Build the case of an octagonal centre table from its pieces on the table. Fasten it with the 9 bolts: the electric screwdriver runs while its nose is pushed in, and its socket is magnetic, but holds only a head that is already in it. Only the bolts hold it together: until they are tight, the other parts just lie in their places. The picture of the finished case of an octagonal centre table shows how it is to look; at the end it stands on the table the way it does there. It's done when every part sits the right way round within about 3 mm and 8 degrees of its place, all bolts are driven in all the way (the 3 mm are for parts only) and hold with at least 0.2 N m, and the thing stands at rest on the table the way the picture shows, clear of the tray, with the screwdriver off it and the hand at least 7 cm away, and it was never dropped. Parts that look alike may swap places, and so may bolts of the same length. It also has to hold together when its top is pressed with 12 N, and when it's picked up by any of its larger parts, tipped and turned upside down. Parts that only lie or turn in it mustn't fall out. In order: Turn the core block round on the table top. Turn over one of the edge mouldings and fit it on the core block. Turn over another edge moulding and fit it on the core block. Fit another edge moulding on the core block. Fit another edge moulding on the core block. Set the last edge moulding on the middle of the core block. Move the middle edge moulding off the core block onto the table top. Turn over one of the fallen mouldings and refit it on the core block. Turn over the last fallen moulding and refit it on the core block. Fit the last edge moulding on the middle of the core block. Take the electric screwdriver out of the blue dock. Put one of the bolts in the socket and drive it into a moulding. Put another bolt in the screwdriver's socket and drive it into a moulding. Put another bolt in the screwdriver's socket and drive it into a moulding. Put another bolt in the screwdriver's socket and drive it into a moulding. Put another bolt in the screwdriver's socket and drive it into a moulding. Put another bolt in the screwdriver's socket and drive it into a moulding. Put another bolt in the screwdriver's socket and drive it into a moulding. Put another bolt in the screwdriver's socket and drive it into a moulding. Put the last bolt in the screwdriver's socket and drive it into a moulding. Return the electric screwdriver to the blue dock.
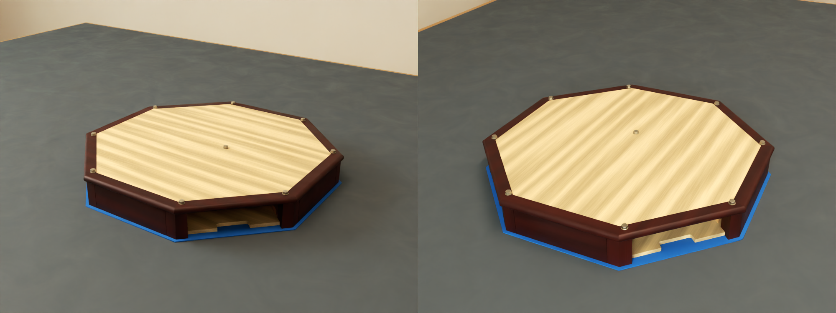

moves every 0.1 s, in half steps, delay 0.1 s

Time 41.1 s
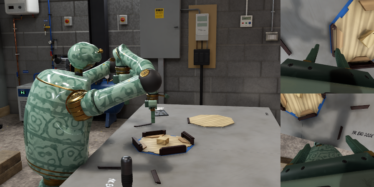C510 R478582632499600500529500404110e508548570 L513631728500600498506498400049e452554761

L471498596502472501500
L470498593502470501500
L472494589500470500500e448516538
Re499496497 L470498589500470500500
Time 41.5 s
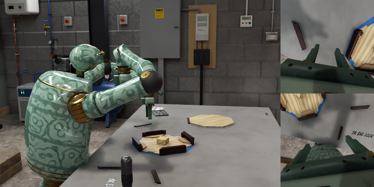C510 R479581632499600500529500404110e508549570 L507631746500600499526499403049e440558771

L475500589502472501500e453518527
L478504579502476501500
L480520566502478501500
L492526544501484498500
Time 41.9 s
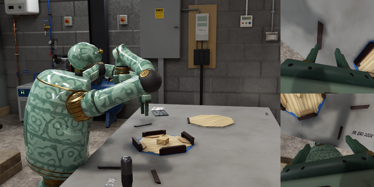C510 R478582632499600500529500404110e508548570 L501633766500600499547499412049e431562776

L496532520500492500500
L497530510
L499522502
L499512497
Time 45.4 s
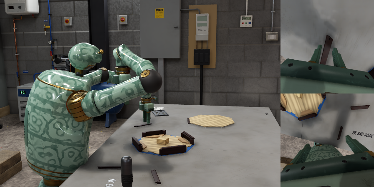C510 R478582632499600500529500404110e508548570 L506649772500600499550499413033e438570774

L502510501
L498504499
hold
hold
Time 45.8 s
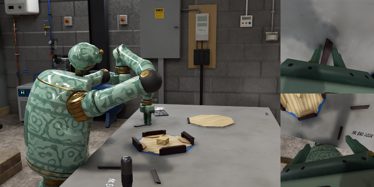C510 R478582632499600500529500404110e508548570 L507651772500600499550499413033e439571774

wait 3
L500500500
hold
L500498500500500500497
L500498500500500500508
L500500500500500500497
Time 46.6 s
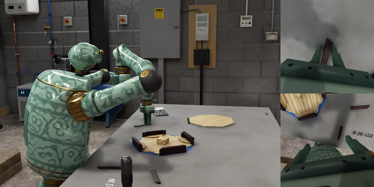C510 R478582632499600500529500404110e508548570 L507651772500600499550499413031e439571774

L498500499
hold
hold
hold
L498498499500500500497
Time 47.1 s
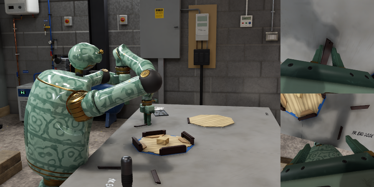C510 R478582632499600500529500404110e508548570 L507651772500600499550499413027e439571774

L498498499500500500496
hold
L500500500500500500497
hold
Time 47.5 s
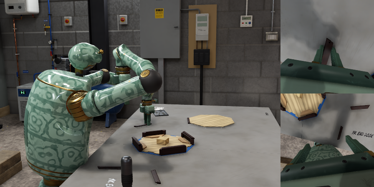C510 R478582632499600500529500404110e508548570 L507651772500600499550499413021e439571774

L500498500500500500497
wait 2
L498498499500500500496
L498498499500500500508
L500492500
L500482500
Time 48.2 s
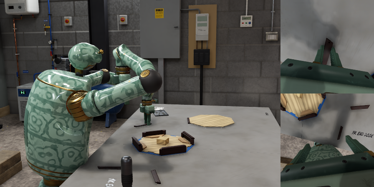C510 R478582632499600500529500404110e508548570 L507651772500600499550499413020e439571774

L500468500
L500454500e493474501
L499446497500500500500
L499442497
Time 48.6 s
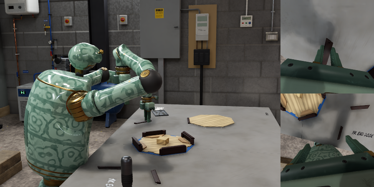C510 R478582632499600500529500404110e508549570 L507643772501600499550499413020e437566774

L498450499
L498466499
L500482500
hold
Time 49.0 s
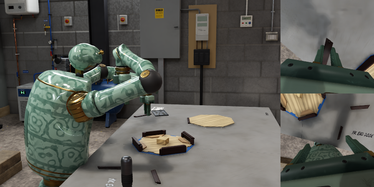C510 R478582632499600500529500404110e508549570 L507634772500600499550499413020e436563774

hold
hold
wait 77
R496500500501500503500
R492502502502500505500e497498496
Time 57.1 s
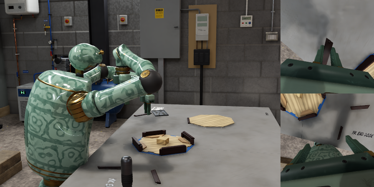C510 R478582632499600500529500404110e508549570 L507634772500600499550499413020e436563774

R486504504502500508500e497498494
R481504506504500514500e498500495 Le499494497
R477504508504500518500e499502493
R470506509506502522500e499502490
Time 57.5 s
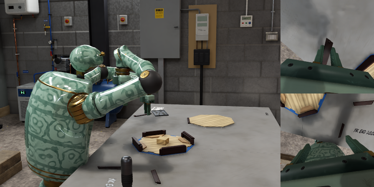C510 R476582634491600502529504404110e508548569 L508634772500600499550499413020e436562774

R466508513506504526500e501508489 Le500502500
R461500517509506530500e499504490
R455496521510508535500e499510488
R449488522512512541500e497506485 Le496502503
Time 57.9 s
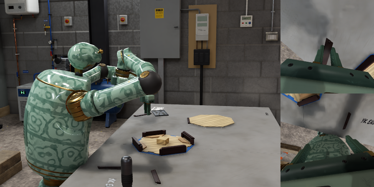C510 R468583637471595508523515404110e508550567 L507634772500600499550499413020e437561773

R445484527511518547500e498508483
R450472537510524553500e500512484 L499502502
R452458542511530556500e496508482
R455448546510536562500e495510479 Le499504502
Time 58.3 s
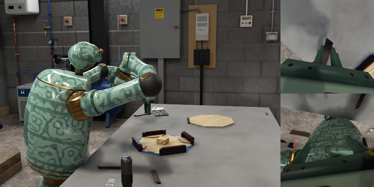C510 R456579644441578521501527404110e507551564 L507634772500600499550499413020e437562774

R469438556508542568500e496512478
R494428565505550571500e496514478
R513422568501556573500e495512477
R538424573498562579500e495514477
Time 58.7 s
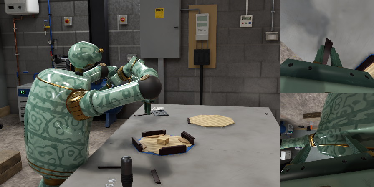C510 R452565657422542547456519412110e506553559 L507634772500600499550499413020e436562774

R571432575495566581500e493514476
R602448571489572583500 Le499502502
R627472560482574584500e494516474
R653500549478578586500
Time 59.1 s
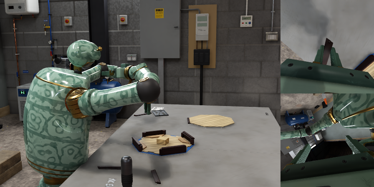C510 R473552674448501586419466452110e505557555 L507634772500600499550499413020e436563774

R664522532475580584500
R663546511471578582500
R660564494471576580500e490498485
R652572476470576577500 Le500496500
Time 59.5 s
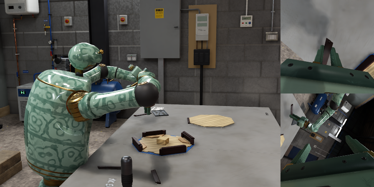C510 R509561678503506600446416507110e503557551 L507634772500600499550499413020e436562774

R632576458467572573500e494494494
R614580446469570570500 Le498506504
R588574434467566564500
R565582422467564562500e495484502
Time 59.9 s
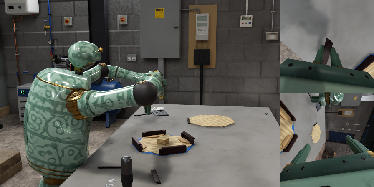C510 R534579667539541582508409542110e502555550 L507634772500600499550499413020e436563774

R542570418469558558500
R519568415468552555500e496484503
R501558414467548553500
R487552415467542548500e496486503
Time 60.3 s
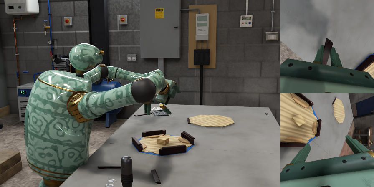C510 R540592651542572555555431547110e500552549 L507633772500600499550499413020e436562774

R478544422467538544500
R473530428469532540500e498490504
R466518434472526535500
R463512439474522531500e496492503
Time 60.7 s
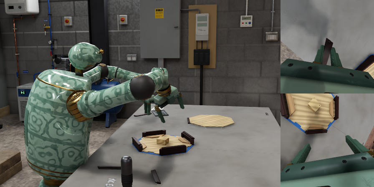C510 R534601634527592527584464541110e500550549 L507634772500600499550499413020e436563774

R467504448478518529500
R469502456479516525500e498492504
R471496461482512520500
R474494468484508516500e501494503
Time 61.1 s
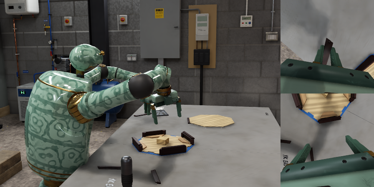C510 R527602622508599508594489532110e499548549 L507634772500600499550499413020e436563774

R481494476488506514500
R486496483492506511500
R489498487493504508500
R493496492
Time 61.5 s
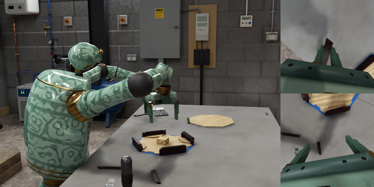C510 R524602618501600501596499529110e498547549 L507634772500600499550499413020e436563774

R497498496497500501500
hold
hold
hold
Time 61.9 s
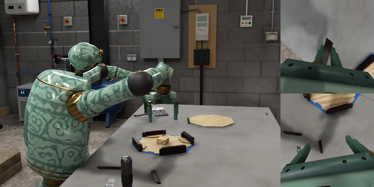C510 R523602617500600499596501529110e498547550 L507634772500600499550499413020e436563774

R498498499
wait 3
L499496493498502499506
L501492482495506497500
L500484466487512491500
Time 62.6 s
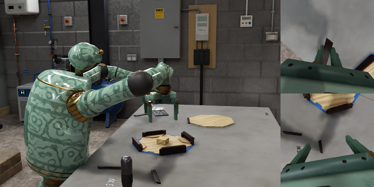C510 R523601617500600499596501529110e498547550 L507634771501600498548498413020e436563774

L500472445480520487500
L499462427472528485500
L499456410467532482500
L498456403465532481500
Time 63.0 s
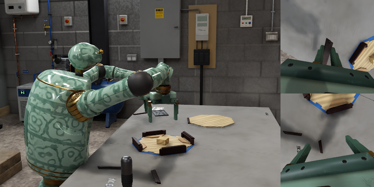C510 R523601617500600499596501529110e498547550 L507627758510598481532479408020e430563777

L496454402464532478500
R495498504505500503496 L498452403463530476500
R492498511511502508500 L497450405463528476500e485510506
R485496524520502518496e503522490 L494450406463526476500
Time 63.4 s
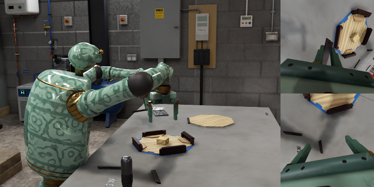C510 R523601618498600502596501529106e498548549 L507617737518587454505452412020e426566779

R475490539535504528500 L494452406461526475500e493518505
R470484552546508536496 L497454410461524475500
R466476559554510543500 L496444407462520473500
R463476560555514546496 L494450410465516472500
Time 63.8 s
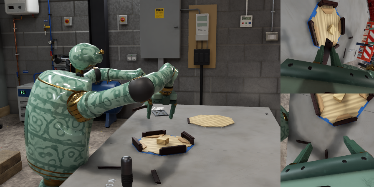C510 R516598629472590535595519527098e499555545 L506605715523564427476431432020e426570779

R468474560550516546500e508584481 L496454418466514475500
R471474557549520545496e510614485 L495454420468512476500e510542499
R470472555549526547500e501616482 L496450416467510473500e515562497
R469468558552530551496e490602481 L498446412465508472500e523572492
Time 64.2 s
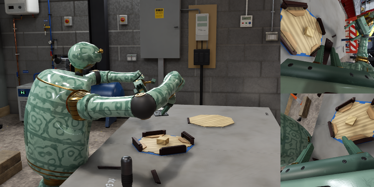C510 R510594640456563564589538524090e501576542 L505596699525544414458424450020e428579779

R471464562550534550500e480586482 L498442412463506471500e526574485
R474466561547536548496e477586488 L494444415465502472500e530578478
R478472557541534545500e479588497 L495448422469500474500
R483478552534528539496e484582509 L497456435472500476500
